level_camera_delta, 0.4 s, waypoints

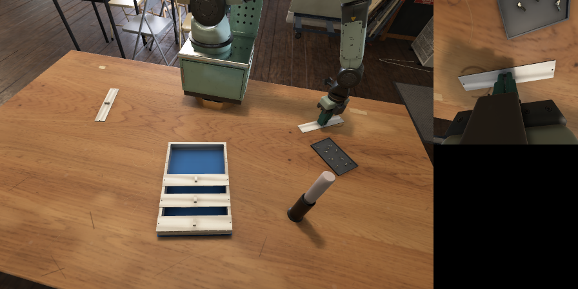R 461 634 629, 1 100 0, -94 0 -33, 7. Camera 651, 3 79 62, 100 -4 0

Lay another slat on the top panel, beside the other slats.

R490470495500500500493
